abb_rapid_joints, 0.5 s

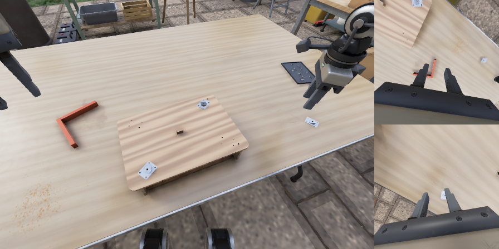R joints 80 61 -80 90 -94 92 -39, 472 -352 98, 0 0 -100, 92 -39 0, 40. L joints 145 69 -125 123 -66 95 -91, 330 290 244, 0 0 -100, -64 76 0, 39. Torso joints 331. Base. Head 0 52. Camera 115 0 437, 62 0 -79, 0 -100 0
T_ROB_R: MoveAbsJ [80.5,61.0,-80.2,90.0,-94.4,91.7,-38.5], vmax, fine, tool0;
T_ROB_R: g_MoveTo 39.7;
T_ROB_L: MoveAbsJ [144.9,68.9,-124.8,122.7,-65.6,95.4,-90.8], vmax, fine, tool0;
T_ROB_L: g_MoveTo 39.2;
Set_torso [330.7];
Set_base [0.0,0.0,0.0];
Set_head [0.0,52.0];

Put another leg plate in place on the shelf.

T_ROB_R: MoveAbsJ [78.3,66.0,-79.3,84.1,-94.7,89.4,-32.7], vmax, fine, tool0;
Set_base [0.1,0.1,0.0];
Set_head [-0.1,52.0];
